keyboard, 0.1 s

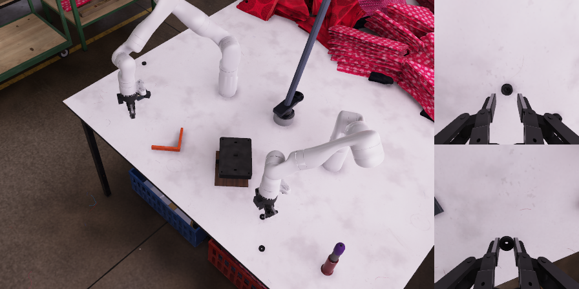R -350 1491 1380, -1 100 0, 28 0 -96, 24. L 242 1515 880, 0 100 0, 47 0 -88, 37. Camera 1573, 3 78 63, 100 -3 0

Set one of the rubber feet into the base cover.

R> d20 r6 s8 x6
